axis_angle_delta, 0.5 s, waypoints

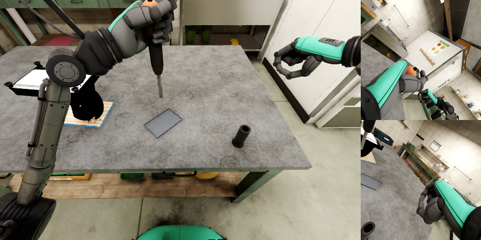R 518 -288 285, 34 24 -91, 75 52 42, 0, tips 17 41 106, 20 52 107, 7 45 64, -10 42 58, -21 41 52. L 460 -12 444, -5 -99 11, -99 3 -13, 0, tips 36 -64 103, 20 -37 69, 5 -35 69, -9 -32 62, -22 -33 59. Base. Camera 137 -1 530, 64 -1 -77, -1 -100 0

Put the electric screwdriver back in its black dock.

right position: 0.0 0.0 0.0; thumb: 0.0 0.3 -0.1; index: 0.0 -0.3 -0.1; middle: 0.0 0.0 0.0; ring: 0.0 -0.1 0.0; little: 0.0 0.0 0.0
left position: 0.0 0.0 0.0; rotation: 0.98 -0.19 0.00 0.4; thumb: -0.1 -0.1 -0.1; index: 0.1 -0.9 -1.4; middle: -0.1 -0.9 -0.8; ring: 0.1 -1.2 -0.8; little: 0.1 -0.7 -0.9
base: -2.8 -11.0 0.1
